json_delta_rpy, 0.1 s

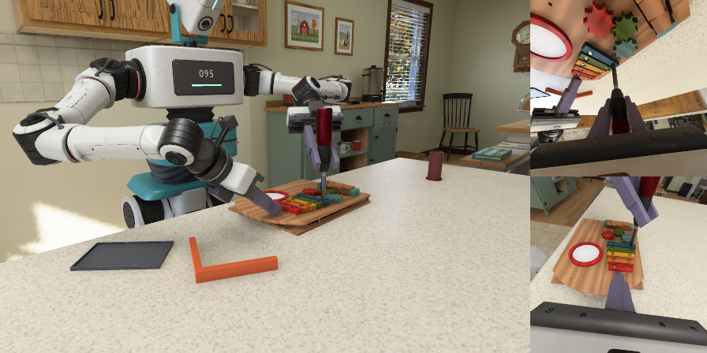R 526 -87 40, 2 77 -64, 100 -2 0, 0. L 570 28 131, 66 -48 -58, 59 81 0, 29. Base. Camera 1026 -543 283, -73 63 -25, 66 75 -2

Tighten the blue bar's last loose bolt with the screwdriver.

{"right": {"grip": 0.01}, "left": {"grip": 0.00}}
